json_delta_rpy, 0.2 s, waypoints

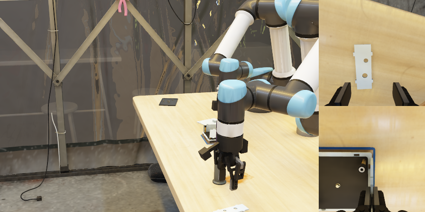R 420 43 67, 7 1 -100, 2 100 1, 2. L 584 594 103, -1 -6 -100, 24 -97 6, 57. Camera 980 1712 656, -16 -95 -27, -99 17 -1

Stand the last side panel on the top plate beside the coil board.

{"right": {"position": {"x": -0.2, "y": 0.6, "z": -0.4}, "rotation": {"roll": 0.3, "pitch": 0.0, "yaw": -0.1}, "grip": 0.00}, "left": {"position": {"x": 21.7, "y": 18.5, "z": -26.0}, "rotation": {"roll": 2.4, "pitch": -0.6, "yaw": 1.0}}}
